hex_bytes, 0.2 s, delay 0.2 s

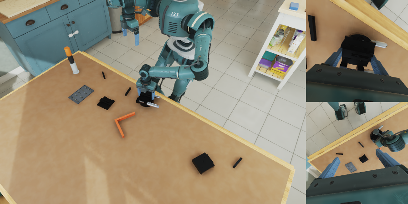R -124 640 996, 0 100 0, 62 0 -78, 110. L -40 959 842, 0 100 0, 93 0 -36, 82. Base. Camera 1019, 0 77 64, 100 0 0

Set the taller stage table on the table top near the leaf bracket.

800800800800800800000800800800800800800181800800800
